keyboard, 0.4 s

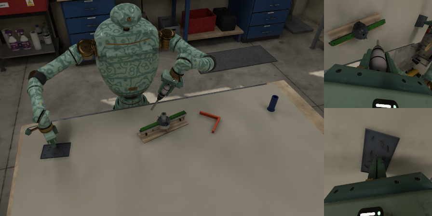R -581 1111 953, 2 100 0, -56 1 83, 2. L 9 894 1133, -47 88 0, -88 -47 0, 36. Base. Camera 1159, 0 66 75, 100 0 0

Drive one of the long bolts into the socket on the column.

R> d88 r6 w35 k3 q26 l10 x1 L> x10
